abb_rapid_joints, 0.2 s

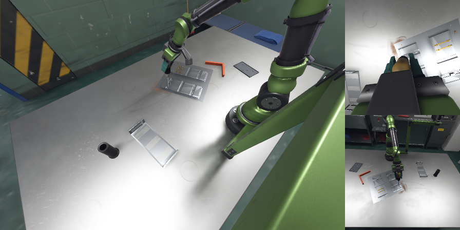R joints -15 16 0 110 -7 35 -11, 453 124 148, 39 12 -91, 27 -96 -1, 37. Camera 31 455 531, 39 -35 -85, -66 -75 0
MoveAbsJ [-15.0,16.3,-0.1,109.5,-7.4,34.9,-10.6], vmax, fine, tool0;
g_MoveTo 37.5;

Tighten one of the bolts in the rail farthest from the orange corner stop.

MoveAbsJ [-15.2,16.6,-0.2,109.8,-7.4,34.1,-10.2], vmax, fine, tool0;
g_MoveTo 27.5;
